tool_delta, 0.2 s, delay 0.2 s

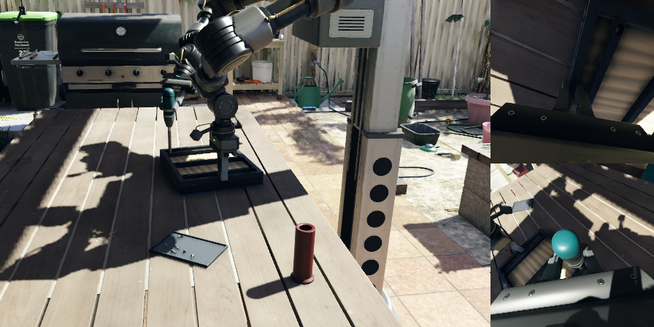R -238 347 1475, -27 63 -73, -94 -1 35, 36. L -57 498 1273, 0 100 0, -35 0 94, 13. Base. Camera 543, 1 34 94, 100 -2 0

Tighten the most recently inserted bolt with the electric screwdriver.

R498500501500501500465 L500500499500500500487
